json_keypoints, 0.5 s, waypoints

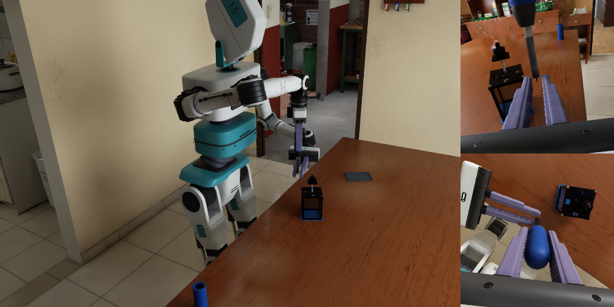R 367 34 1019, 0 0 -100, 49 -87 0, 31. L 362 44 889, 27 -94 -20, -96 -27 0, 16. Base. Camera 1050 -1384 1700, -53 74 -41, 82 56 -5
{"right": {"points": [366.5, 33.3, 1138.9, 354.1, 56.3, 1019.0, 379.2, 11.4, 1018.8]}, "left": {"points": [329.8, 156.8, 912.3, 344.3, 38.6, 888.7, 379.3, 48.5, 888.7]}, "base": [0.0, 0.0, 0.000]}

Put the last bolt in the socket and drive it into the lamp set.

{"right": {"points": [370.2, 28.7, 1156.7, 359.7, 47.1, 1036.7, 379.9, 10.8, 1036.6]}, "left": {"points": [338.6, 176.6, 914.9, 356.4, 59.4, 891.6, 384.7, 67.3, 891.5]}}
